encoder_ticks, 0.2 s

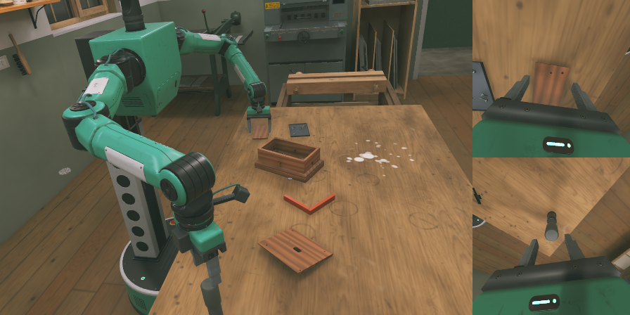R joints 86 72 -85 42 -90 89 -76, 524 -828 284, 1 1 -100, 71 -70 0, 55. L joints 58 65 -95 114 -118 66 -31, 433 335 39, -1 1 -100, -100 -5 1, 88. Torso joints 708. Base. Camera 738 -1306 801, -23 85 -48, 97 21 -10
3021,2872,1079,2529,1019,3063,1186,55,2712,2783,969,3343,710,2804,1693,88,708,0,0,2048

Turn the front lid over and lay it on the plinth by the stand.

3021,2872,1079,2529,1019,3063,1187,55,2709,2782,968,3340,708,2801,1692,88,708,0,0,2048
